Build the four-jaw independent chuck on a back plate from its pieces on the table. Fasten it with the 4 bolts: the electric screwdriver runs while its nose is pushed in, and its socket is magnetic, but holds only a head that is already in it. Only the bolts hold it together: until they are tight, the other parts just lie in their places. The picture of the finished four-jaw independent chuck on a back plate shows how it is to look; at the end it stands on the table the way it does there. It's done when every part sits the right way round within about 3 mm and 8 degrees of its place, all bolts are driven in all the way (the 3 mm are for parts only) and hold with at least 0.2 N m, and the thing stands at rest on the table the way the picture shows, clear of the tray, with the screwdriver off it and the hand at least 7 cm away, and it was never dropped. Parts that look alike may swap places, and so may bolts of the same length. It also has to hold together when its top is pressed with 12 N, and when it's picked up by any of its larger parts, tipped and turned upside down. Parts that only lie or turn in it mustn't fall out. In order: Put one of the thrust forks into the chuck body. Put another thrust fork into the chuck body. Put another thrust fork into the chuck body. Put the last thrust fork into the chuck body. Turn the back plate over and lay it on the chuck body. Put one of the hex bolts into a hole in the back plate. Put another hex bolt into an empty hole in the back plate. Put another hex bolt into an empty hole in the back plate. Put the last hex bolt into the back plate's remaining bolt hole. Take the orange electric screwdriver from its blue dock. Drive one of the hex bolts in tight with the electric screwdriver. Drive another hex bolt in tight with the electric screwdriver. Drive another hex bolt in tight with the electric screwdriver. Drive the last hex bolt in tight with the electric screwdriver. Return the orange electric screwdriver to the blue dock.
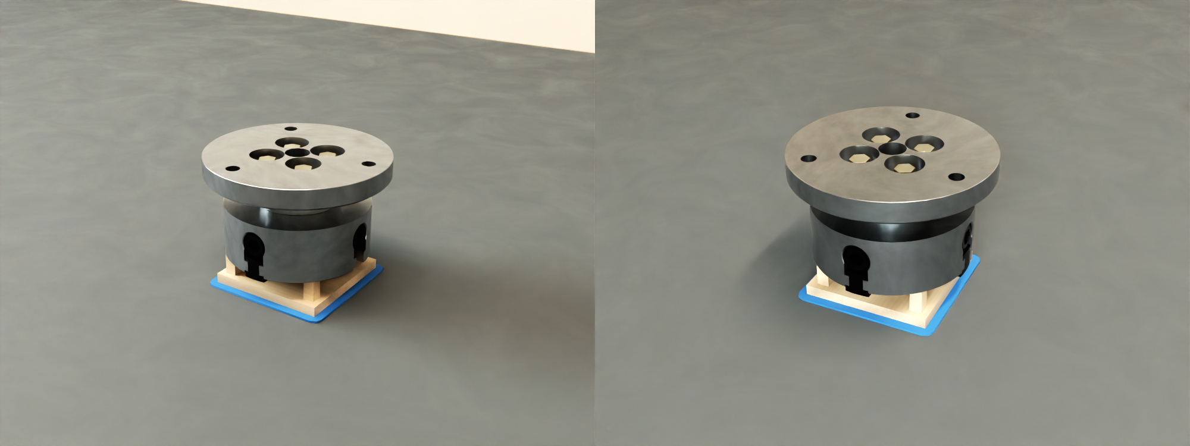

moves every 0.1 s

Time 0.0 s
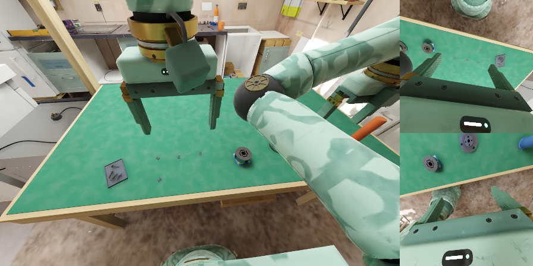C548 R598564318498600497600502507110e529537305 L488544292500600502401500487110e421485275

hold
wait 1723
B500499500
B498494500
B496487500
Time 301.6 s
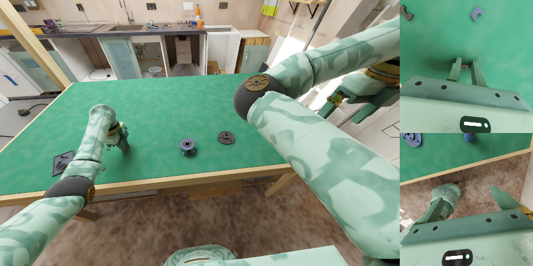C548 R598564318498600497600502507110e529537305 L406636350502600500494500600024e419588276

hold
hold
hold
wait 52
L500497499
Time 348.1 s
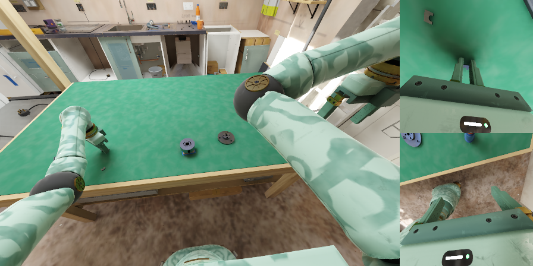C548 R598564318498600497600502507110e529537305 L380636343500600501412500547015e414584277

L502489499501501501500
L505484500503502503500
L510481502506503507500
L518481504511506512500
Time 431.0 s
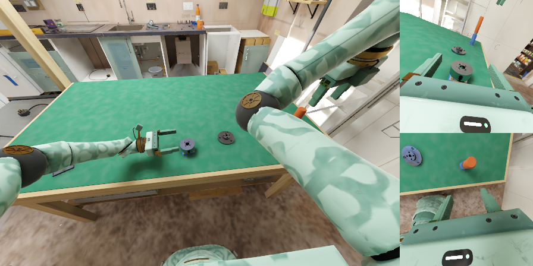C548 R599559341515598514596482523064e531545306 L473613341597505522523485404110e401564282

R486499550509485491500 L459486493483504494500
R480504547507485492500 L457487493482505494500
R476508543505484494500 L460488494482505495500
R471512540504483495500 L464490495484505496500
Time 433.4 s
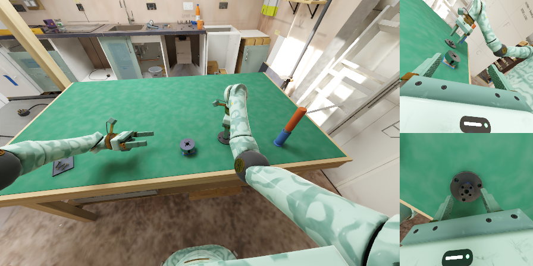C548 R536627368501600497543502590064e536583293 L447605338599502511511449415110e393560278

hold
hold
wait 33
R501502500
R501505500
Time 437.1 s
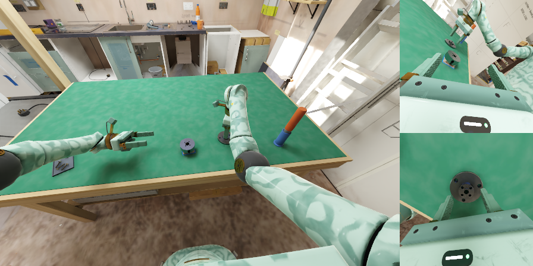C548 R536628368501600497543502590064e536583293 L447605338599502511511449415110e393560278

R500509500
R499511499
R499512499
R500511499
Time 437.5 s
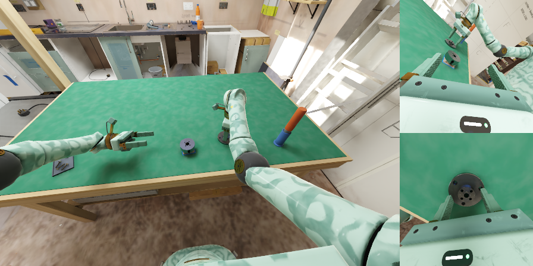C548 R536632368501600497543502590064e536583292 L447605338599502511511449415110e393560278

R501509499
R501505500e506502500
R501502500
hold
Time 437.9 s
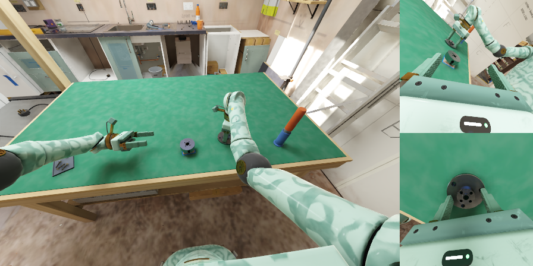C548 R536635368502600497543502590064e537584292 L447606338599502511511449415110e393561278

hold
R500499500500500500460
R500500500500500500460
R500500500500500500460
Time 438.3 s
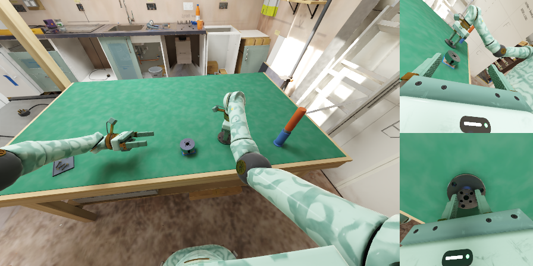C548 R536635368501600497543502590039e538584292 L447605338599502511511449415110e394561278

R500500500500500500490
R500500500500500500490
R500500500500500500490
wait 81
Re505503500
Re510505500
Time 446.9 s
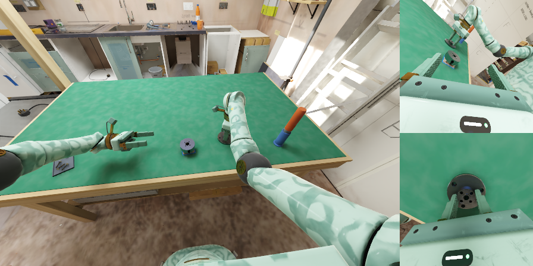C548 R536635368502600497543502590039e538584292 L447605338599502511511449415110e394561278

R500499500 L501499500
R500496500e507501501 L504497500
R501491499 L509495499
R502481496502500497500 L518490497500499499500
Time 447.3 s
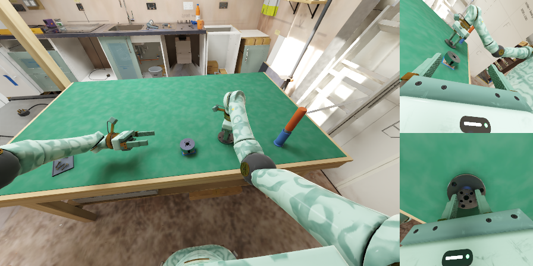C548 R537633368502600496543503590039e541585292 L449604338599502511511449415110e393559278

R501471492504500493500 L526485495
R499464486507500486500 L534481493
R499460480510501481500 L539479493
R498457475513501476500e487517476 L538480495
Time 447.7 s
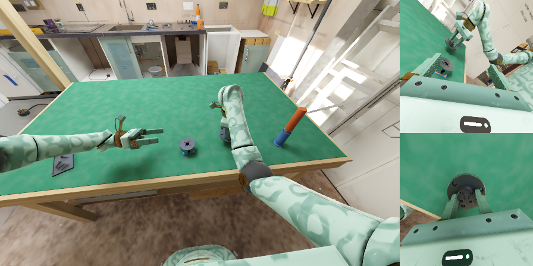C548 R537620363519598506543486589039e540591287 L462598336599501512511449415110e391553278

R500456472515501472500 L533484497500501501500
R501456472516501470500 L523489497
R503456473517501469500e482513472 L514493498
R503458476517501468500 L506496498
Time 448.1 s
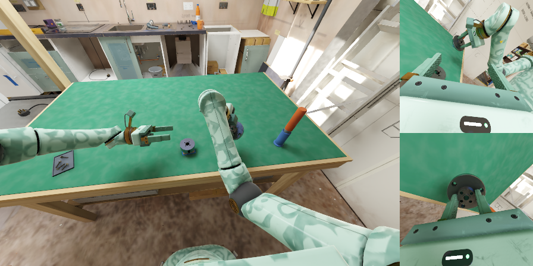C548 R538602352556578527530451582039e532597275 L472593336599502512511449415110e393549281

R502462479518501469500e504513483
R499464481519501469500
R497467482519501469500
R495468482519500469500
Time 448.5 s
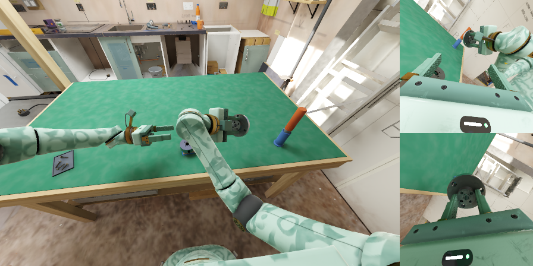C548 R537586344582539542503424565039e535602269 L472593335599502512511449415110e392549281

R494468483519499469500
R494470483519498469500
R493471484519498469500
R491473485518498468500
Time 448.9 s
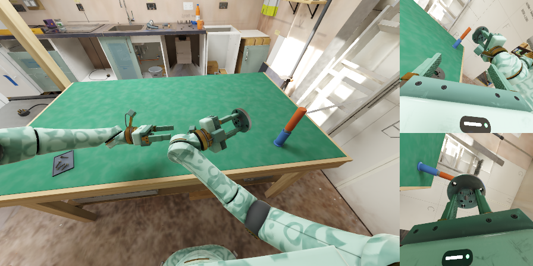C548 R533574336587489548467416542039e543606266 L472593335599502512511449415110e392549281

R489474486518498468500
R489476487518497469500
R488478488518496468500
R486481489517495468500
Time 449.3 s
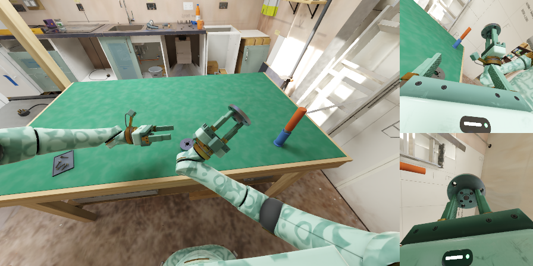C548 R527565331570443543431431520039e555607269 L472593335599502512511449415110e393549281

R485483490517495467500
R484485491516495467500
R484488493515495467500
R483491494514494467500
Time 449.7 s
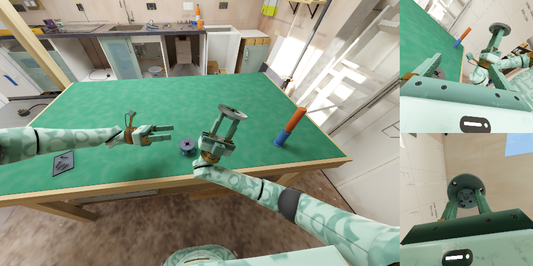C548 R519561326532410530406467502039e570603275 L472593335599502512511449415110e392549281

R483494495514494467500e539476522
R482496497513494467500
R482499499512495466500
R482504500511495466500
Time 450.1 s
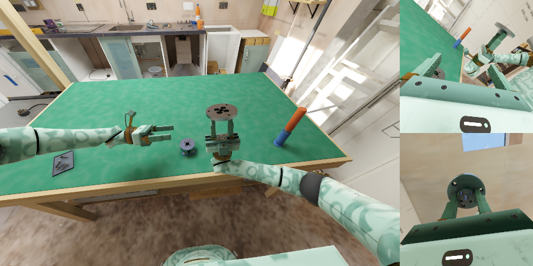C548 R511562325485402514401514492039e586593284 L472593335599502512511449415110e392549280

R482508502510495466500 L501499499
R482511504509495466500
R481514505508495466500
R480518508507495466500
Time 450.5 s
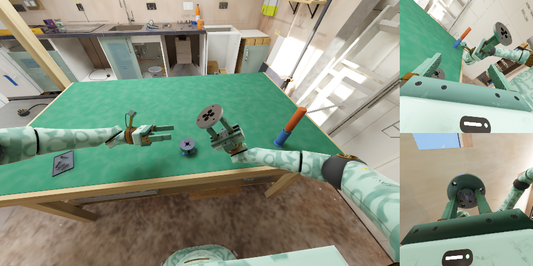C548 R503569326440420499421560489039e597579289 L473593335599502512511449415110e392549281

R481522512506495465500
R482528516505496465500
R483533520505497466500e498466519
R483536523504497468500
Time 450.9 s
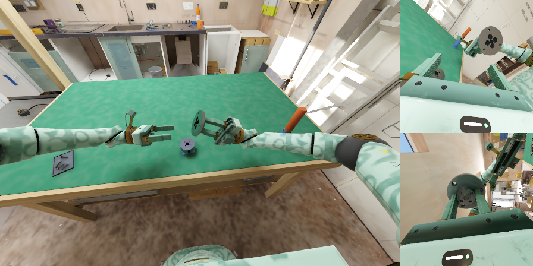C548 R497583332409459489460591491039e599566296 L473593335599502512511449415110e392549281

R482535523503498470500
R482530519503499476500
R484521513502499483500
R487512506501499490500
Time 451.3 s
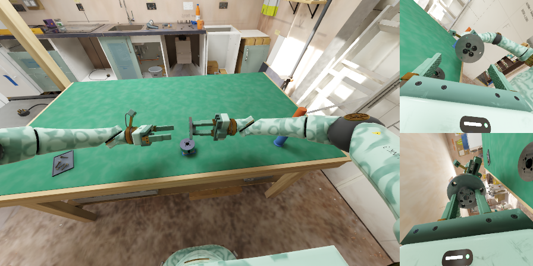C548 R491597340401494485495600494039e592557303 L473592335599502512511449415110e392549281

R490504501
R495499499
hold
hold
hold
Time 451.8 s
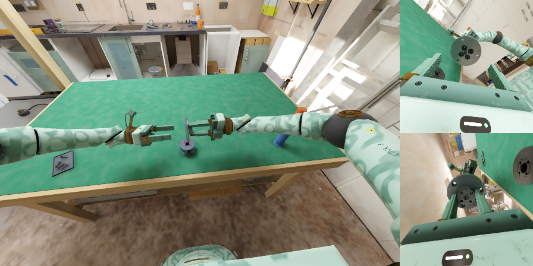C548 R489598340401498485499600495039e590557304 L473592335599502512511449415110e393549281

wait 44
L501499500
L504499501
L511499502
L519499503
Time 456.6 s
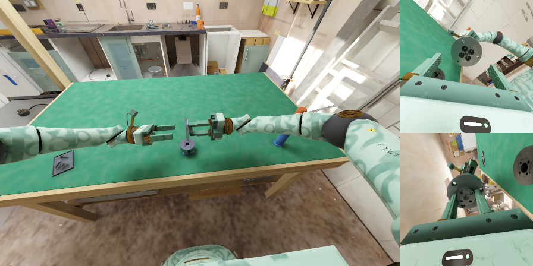C548 R489598340401498485499600495039e590557304 L475592336599502511511449415110e394549281

L524498503500501500500
L526498503
L525498502
L520499501
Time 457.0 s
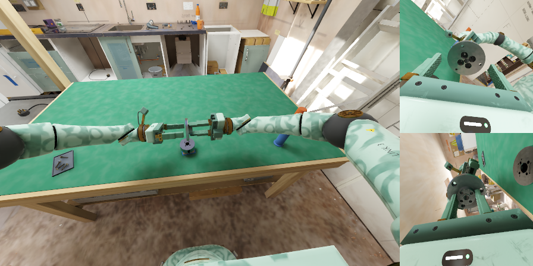C548 R489598340401498485499600495039e590557304 L485592338599502510510449415110e399550285

L514499501
L509499501
hold
L502499499
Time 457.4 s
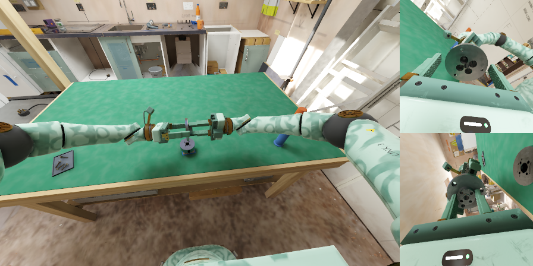C548 R489598340401498485499600495039e590557304 L489592338599502510510449415110e402551287

hold
L500499499500500500460
L500499499500500500460
L500499499500500500460
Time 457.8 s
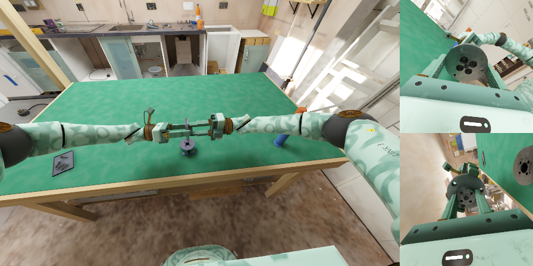C548 R489598340401498485498600495039e590557304 L489592338599502511510449415090e402551287

R499499499 L500499499500500500490
L500499499500500500490
L500499499500500500490
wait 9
R500499499500500500516
hold
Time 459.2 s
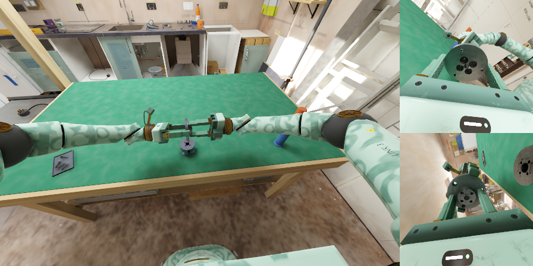C548 R488598340401497485498600494056e589557304 L489592338599502511510448415090e402551287

hold
hold
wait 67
R501499499
R504499500
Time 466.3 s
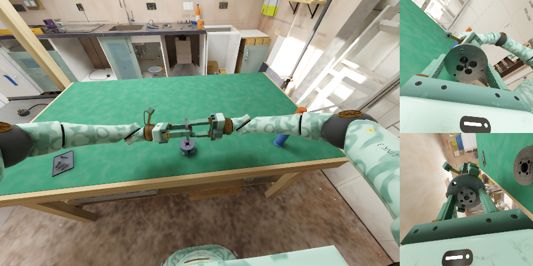C548 R489598340401497485498600494055e590557304 L489592338599502511510448415090e402550287

R509499500
R515499499
R518500496
R517502490499498501500 L501500500498498502500
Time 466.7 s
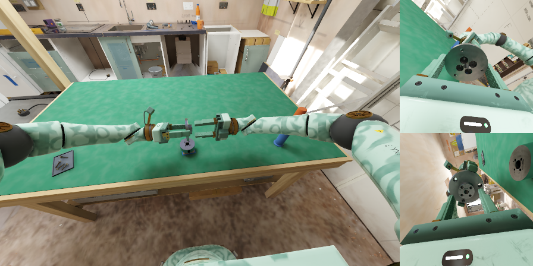C548 R495598340401497485498600494055e593556303 L489592338599503511511448415090e402550287

R515505481498497503500 L501502500495495505500
R511508470496496504500 L501504500491491509500
R510511463496496504500 L502507499487488512500
R511513460499498502500 L503509498483485515500
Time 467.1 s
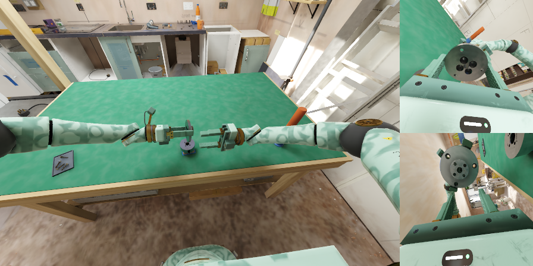C548 R499602327402492480494599490055e599559299 L491595339595520523530439427090e399545286

R515516460501500500500 L502511498480483518500
R520516465502502498500 L502510497479482519500
R521514474503503497500 L501510497480482519500
R517510483503503497500 L501511496480482519500
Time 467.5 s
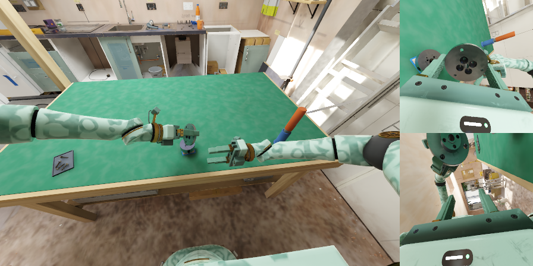C548 R507609315401495484496600493055e609561291 L492600340577553536564435459090e398536286

R512506489502502498500 L500511495479482519500
R506502495 L500511494479482519500
L500510494480482519500e531476515
L500509495480481519500
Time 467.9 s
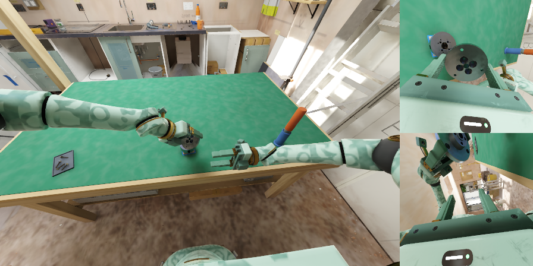C548 R510610313401497485498600494055e612561288 L493606338549581532586450496090e405532290

L499508496480481519500
L499508494479481519500
L499508494480482519500
L500509494482483518500
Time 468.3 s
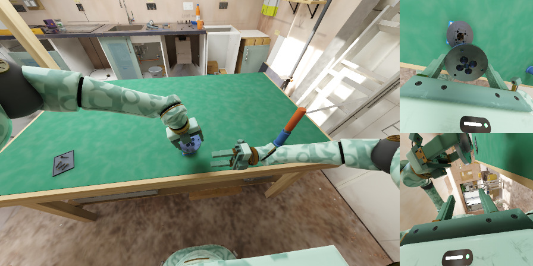C548 R509610313401497485498600494055e612561288 L493611337518598513593479531090e423525295

L500509495484484516500
L500510495488488512500
L500511496492492508500
L500511498496496504500
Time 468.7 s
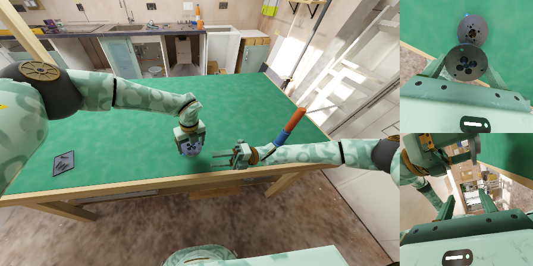C548 R509610313401497485498600494055e612561288 L493617335501600498588500547090e437528298

L500508499
L500503499500499500500
hold
L500498500
hold
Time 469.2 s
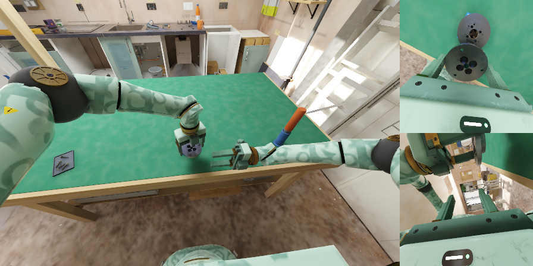C548 R509610313401497485498600494055e612561289 L493619336501600498588500548090e438530298

hold
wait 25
L498498503
L496499507
L494500513
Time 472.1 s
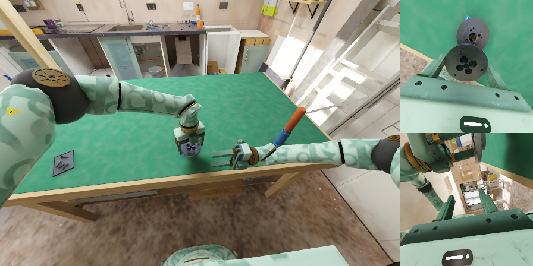C548 R509610313401497485498600494055e612561289 L492619337501600498588500548090e438531298

L491501518500500501500
L489502521
L489503521
L492502517501501500500
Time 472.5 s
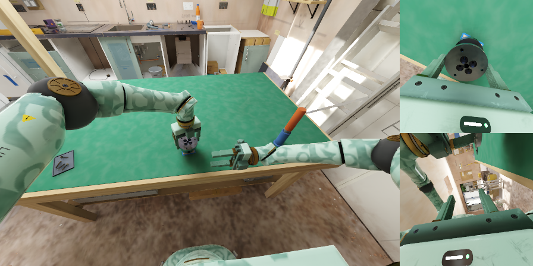C548 R509610313401497485498600494055e612561288 L488621346500600497588501548090e440535298

L496502511
L498501505
L499500502
hold
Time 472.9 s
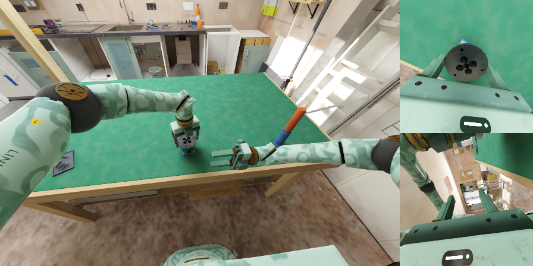C548 R509610313401497485498600494055e612561288 L487623349500600498588501547090e441537298

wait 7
L500498499
L500499499
L500502499
L500503499
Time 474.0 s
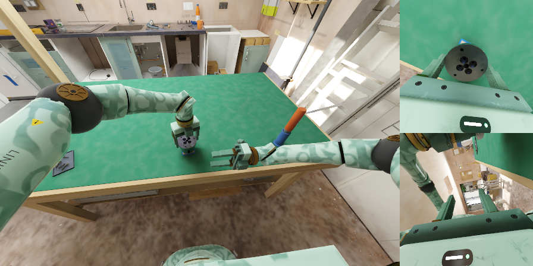C548 R509610313401497485498600494055e612561288 L487623349500600498588501547090e441537298

L500503499
L500504499
hold
R500500500 L500505499
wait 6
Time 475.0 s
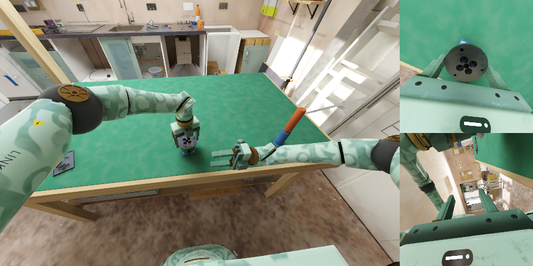C548 R509610313401497485498600494055e612561289 L487623349500600498588501547090e441538299

L500505499500500500516
hold
hold
hold
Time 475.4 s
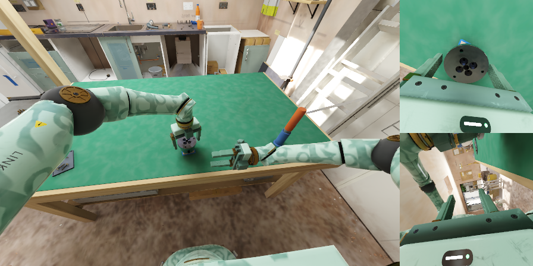C548 R509610313401497485498600494055e612561288 L487625348500600498588501547106e441539298

hold
hold
hold
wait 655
R500497500 L500498500
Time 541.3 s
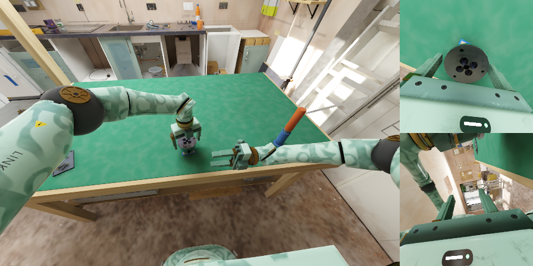C548 R509610313401497485498600494055e612561289 L487625349500600498588501547106e441539299

R500493500 L501495500
R500485499 L501489500
R499476499 L501484499
R499471499 L500482498
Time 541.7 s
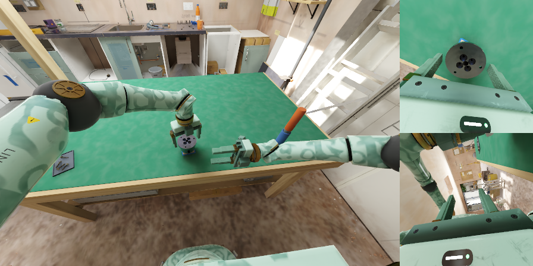C548 R509603313401497485498600494055e614558288 L487620349500600498588501547106e441536299

R500468499 L500481498
R500473499 L500484499
R500480499 L499488500
R500489499 L499493500
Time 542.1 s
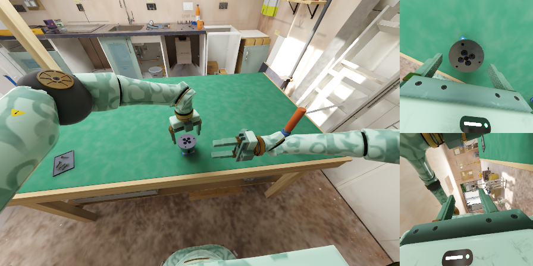C548 R509594313401497485498600494055e617552287 L487614349500600498588501547106e439532298

hold
hold
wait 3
B501502500
B504505500
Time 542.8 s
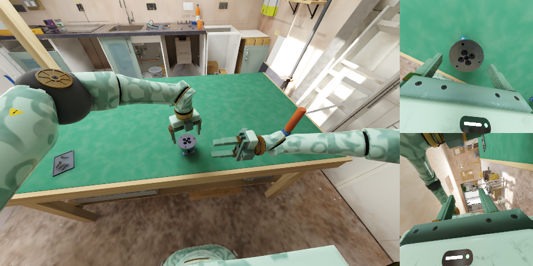C548 R509593313401497485498600494055e617552287 L487614349500600498588501547106e439531298

B508510500
L499500500 B512515500
B515519500
B518523500
